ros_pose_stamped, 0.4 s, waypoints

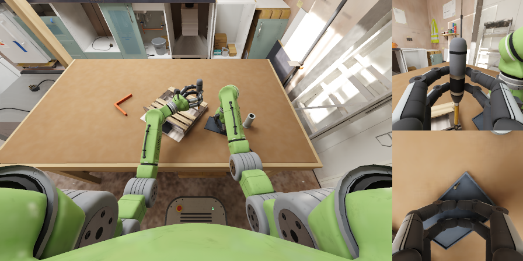R 554 -150 761, 1 -2 -100, -90 -44 0, 0, tips 18 -9 130, 18 7 129, -18 7 129, -18 -7 129. L 636 -13 949, 64 -77 1, -77 -64 -1, 23, tips 18 19 146, 18 -20 146, -18 -20 146, -18 19 145. Base. Head 0 58. Camera 103 0 1435, 53 0 -85, 0 -100 0
right_pose: {position: {x: 0.5543, y: -0.1503, z: 0.7607}, orientation: {x: 0.849, y: -0.529, z: 0.009, w: 0.006}}
right_gripper: {position: 0.0000}
right_thumb: {thumb_x: 0.0184, thumb_y: -0.0085, thumb_z: 0.1296}
right_index: {index_x: 0.0184, index_y: 0.0072, index_z: 0.1293}
right_middle: {middle_x: -0.0184, middle_y: 0.0074, middle_z: 0.1294}
right_ring: {ring_x: -0.0184, ring_y: -0.0069, ring_z: 0.1294}
left_pose: {position: {x: 0.6360, y: -0.0127, z: 0.9492}, orientation: {x: 0.635, y: -0.302, z: 0.645, w: 0.299}}
left_gripper: {position: 0.0231}
left_thumb: {thumb_x: 0.0175, thumb_y: 0.0192, thumb_z: 0.1456}
left_index: {index_x: 0.0184, index_y: -0.0199, index_z: 0.1458}
left_middle: {middle_x: -0.0184, middle_y: -0.0199, middle_z: 0.1458}
left_ring: {ring_x: -0.0184, ring_y: 0.0193, ring_z: 0.1451}
base: {forward: 0.0000, left: 0.0000, turn_left: 0.000}
head: {pan: 0.000, tilt: 1.011}

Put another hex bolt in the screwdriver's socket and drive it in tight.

right_pose: {position: {x: 0.5542, y: -0.1503, z: 0.7606}, orientation: {x: 0.849, y: -0.529, z: 0.009, w: 0.006}}
right_gripper: {position: 0.0091}
right_thumb: {thumb_x: 0.0184, thumb_y: -0.0124, thumb_z: 0.1306}
right_index: {index_x: 0.0184, index_y: 0.0122, index_z: 0.1304}
right_middle: {middle_x: -0.0184, middle_y: 0.0125, middle_z: 0.1304}
right_ring: {ring_x: -0.0184, ring_y: -0.0125, ring_z: 0.1304}
left_pose: {position: {x: 0.6361, y: -0.0128, z: 0.9497}, orientation: {x: 0.635, y: -0.302, z: 0.646, w: 0.299}}
left_gripper: {position: 0.0085}
left_thumb: {thumb_x: 0.0185, thumb_y: -0.0118, thumb_z: 0.1296}
left_index: {index_x: 0.0194, index_y: 0.0239, index_z: 0.1178}
left_middle: {middle_x: -0.0174, middle_y: 0.0242, middle_z: 0.1178}
left_ring: {ring_x: -0.0174, ring_y: -0.0216, ring_z: 0.1201}
base: {forward: 0.0000, left: 0.0001, turn_left: 0.000}
